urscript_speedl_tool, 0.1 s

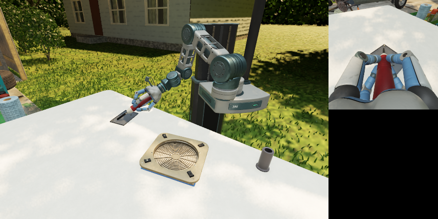R -159 446 894, -81 49 -31, 8 62 78, 27, tips 0 -20 156, 24 0 156, 0 26 156, -23 0 157. Base. Camera 523, 0 47 88, 100 0 0

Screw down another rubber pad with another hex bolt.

speedl(in_tool([0.007, -0.002, 0.011, 0.00, 0.00, 0.00]), a=5)
rq_move(236)
set_thumb([0.000, 0.000, 0.000])
set_index([0.000, 0.000, 0.000])
set_middle([0.000, 0.000, 0.000])
set_ring([0.000, 0.000, 0.000])
set_base([0.000, 0.000, 0.00])
